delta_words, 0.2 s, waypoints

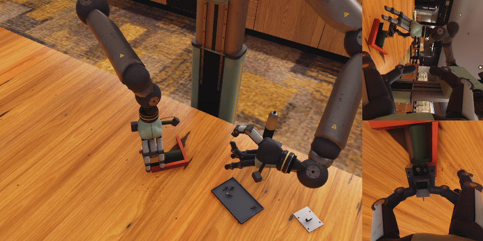R -102 843 750, -3 100 -3, 26 -2 -97, 23, tips 0 -22 129, 23 78 145, 0 19 130, -23 78 145. L 146 690 659, -84 -1 54, 0 -100 -1, 25, tips 0 22 129, 23 -102 129, 0 -21 131, -23 -99 132. Base. Camera 1679, 0 69 73, 100 0 0

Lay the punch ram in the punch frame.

R right 1 up 1 close 15t500510494i500500500m500484492r500500500 L right 0 tipaway 0 close 1t500500500i500500500m500500500r500497497 B500500500
